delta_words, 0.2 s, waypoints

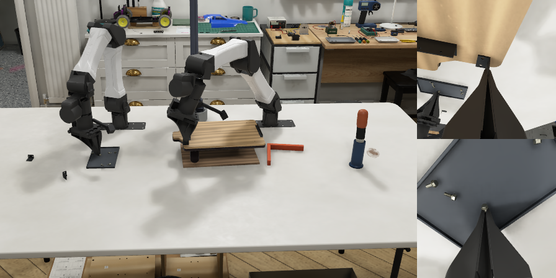R -386 820 1550, 2 100 -1, -48 0 -88, 1. L -68 725 1472, -40 92 -4, 11 1 -99, 1. Camera 835, 0 44 90, 100 0 0

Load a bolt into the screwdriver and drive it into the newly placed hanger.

R right 0 tipaway 0 close 1 L right 0 tipaway 0 close 1
